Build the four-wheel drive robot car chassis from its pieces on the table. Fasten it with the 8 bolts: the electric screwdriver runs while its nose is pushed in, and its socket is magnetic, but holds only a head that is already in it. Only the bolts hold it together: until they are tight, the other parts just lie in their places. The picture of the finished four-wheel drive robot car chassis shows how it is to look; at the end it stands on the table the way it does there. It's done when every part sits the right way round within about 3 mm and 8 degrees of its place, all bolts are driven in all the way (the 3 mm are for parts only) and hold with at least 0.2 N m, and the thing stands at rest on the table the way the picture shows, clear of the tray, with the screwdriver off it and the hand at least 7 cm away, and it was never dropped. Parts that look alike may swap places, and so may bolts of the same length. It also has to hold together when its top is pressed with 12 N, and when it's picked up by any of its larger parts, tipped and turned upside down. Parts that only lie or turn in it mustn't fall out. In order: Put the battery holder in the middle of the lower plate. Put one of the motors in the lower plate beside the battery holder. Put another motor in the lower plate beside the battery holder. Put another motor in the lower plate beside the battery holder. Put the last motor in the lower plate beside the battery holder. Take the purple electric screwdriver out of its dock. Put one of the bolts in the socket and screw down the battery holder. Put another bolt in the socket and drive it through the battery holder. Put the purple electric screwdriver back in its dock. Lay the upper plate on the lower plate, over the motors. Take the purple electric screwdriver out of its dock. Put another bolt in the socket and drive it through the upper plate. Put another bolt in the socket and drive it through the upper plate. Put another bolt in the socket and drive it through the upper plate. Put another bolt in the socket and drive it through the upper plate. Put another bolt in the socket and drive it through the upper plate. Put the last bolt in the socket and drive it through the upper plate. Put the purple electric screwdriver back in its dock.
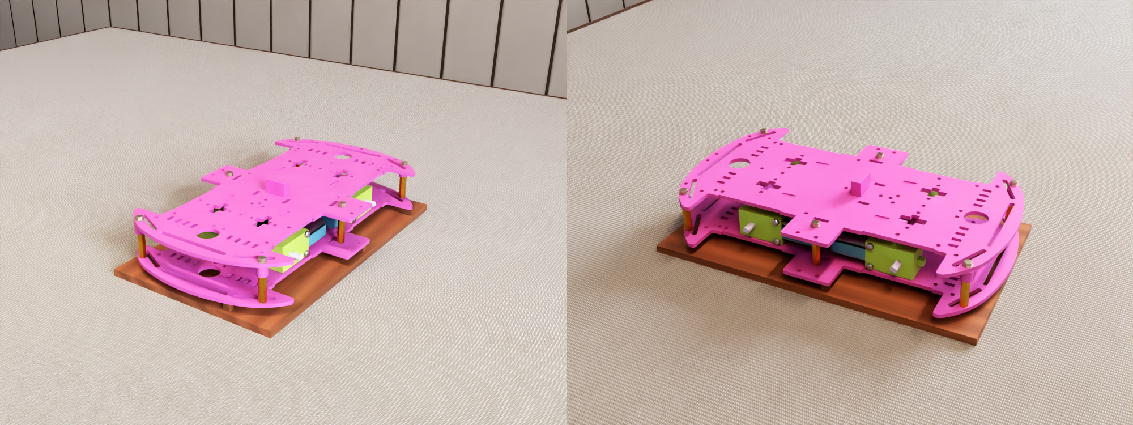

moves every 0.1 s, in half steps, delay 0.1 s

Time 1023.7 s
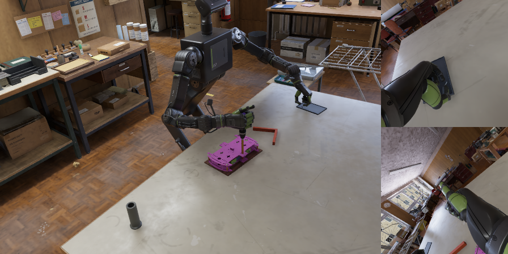C531 R557683582582498557556492418000t566595580i522541573m505540573r488538572l472541573e461711633 L650745693485598485427500569004t518467606i518439607m507457574r490460566l479461560e613696789

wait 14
L499500498
L502508496
L505518492
L504520495
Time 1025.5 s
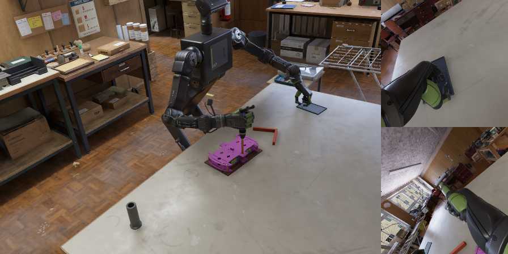C531 R557683582582498557556492418000t566595580i522541573m505540573r488538572l472541573e461711633 L650745693485598485427500569004t518467606i518439607m507457574r490460566l479461560e613697788

L502516499
R500508500 L499514498
L498518501
L498516501t499501501i499499501
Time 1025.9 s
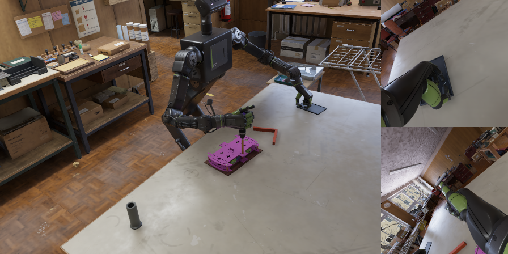C531 R556683582582498557556492418000t566595580i522541573m505540573r488538572l472541573e461711633 L651748692486598484427500569004t518467605i518439607m507457574r490460566l479461560e612698787

L498512501t499501502
hold
R502510499 L498510501i499499502
Lt499501502
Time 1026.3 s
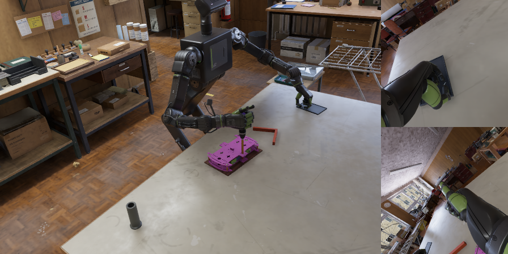C531 R556683582582498557556492418000t566595580i522541573m505540573r488538572l472541573e461711633 L651748692486598485427500569004t518467606i518439607m507457574r490460566l479461560e612698787

R501508497
Lt499501502
hold
R502510499 Lt499502502e491512496
Lt500499500i500501500
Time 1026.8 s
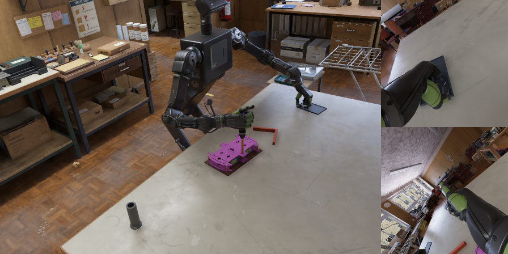C531 R556683582582498557556492418000t566595580i522541573m505540573r488538572l472541573e461711633 L651748692486598484427501569003t518467606i518440608m507457574r490460566l479461560e612698787

Lt500497499i501503499m500500499r500500499l500500498
L498510501t500494498i501506498m500500497r500500497l500500497
Li501506498l501500497
Lt500495499m500500497r500500497l501500497
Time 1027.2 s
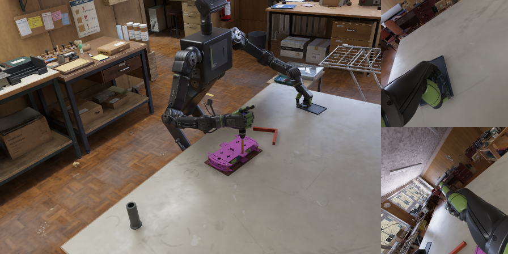C531 R556683582582498557556492418000t566595580i522541573m505540573r488538572l472541573e461711633 L651748692486598484427500569000t518465605i519442607m507457573r490460565l479461558e611699787

Li500502499m500500497r500500497
Lt500496499i500502499m500500497l500500498
Lm500500497r500500497l500500498
Lt500497500i500502500m500500497l500500498
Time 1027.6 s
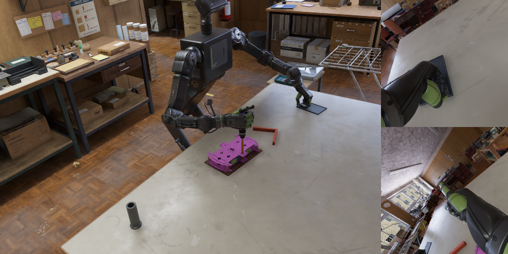C531 R557683582582498557556492418000t566595580i522541573m505540573r488538572l472541573e461711633 L651748692486598485427500569000t518460604i519446605m507457568r490460561l479461555e611699787

L498508501i500503500m500500497r500500497l500499498
Lm500500497l500499498
Lt500496499r499499498
Li501503499m500499498l500499499
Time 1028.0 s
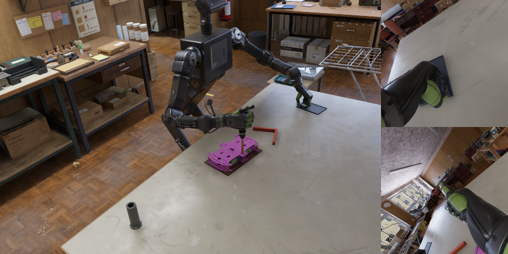C531 R556683582582498557556492418000t566595580i522541573m505540573r488538572l472541573e461711633 L651748692486598484427500569000t518460604i519447606m507457565r491460558l479460552e611699787

Ll500499499
Lr500499499
Lm500499499l500499499
Li500504499r500499499
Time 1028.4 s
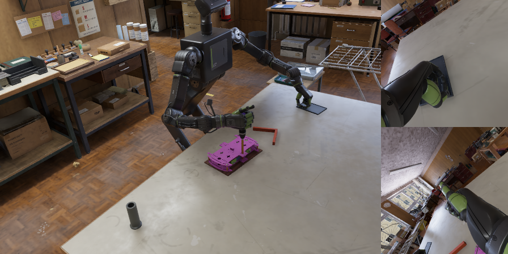C531 R556683582582498557556492418000t566595580i522541573m505540573r488538572l472541573e461711633 L651748692486598484427501569000t518460604i520447606m507456563r490459557l478459552e611699787

Lr500499499e488516496
Lr500498499
hold
hold
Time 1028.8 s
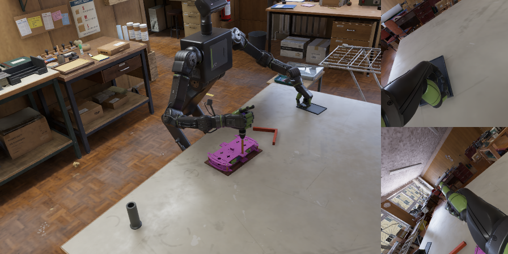C531 R556683582582498557556492418000t566595580i522541573m505540573r488538572l472541573e461711633 L651748692486598484427501569000t518460605i519447606m507455563r490457556l478458551e610701786

hold
L499508503
L499498503
L502492503503504501500
L504490502500516500500t501495498i501504498
L506492501500528500500
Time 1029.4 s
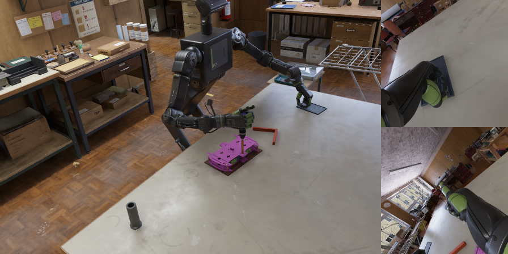C531 R557683582582498557556492418000t566595580i522541573m505540573r488538572l472541573e461711633 L651747692485598486429500571000t518460605i519447607m507455563r490457556l478458551e611700786

L509496499500540500500i501505497
L512498500500548500500t500495498
L514496500500552500500
L514496500500554500500
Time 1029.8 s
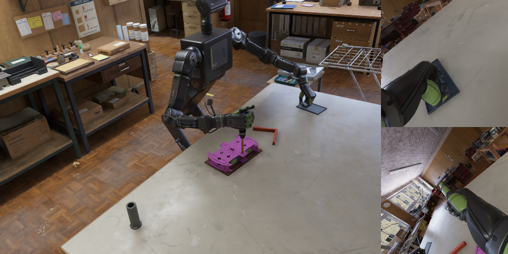C531 R557683582582498557556492418000t566595580i522541573m505540573r488538572l472541573e461711633 L653747692482598490451500587000t518460605i519447607m507455563r490457556l478458551e615696785

L512496500500554500500
L512496500500556500500
L512496500500556500500
L512496500500554500500
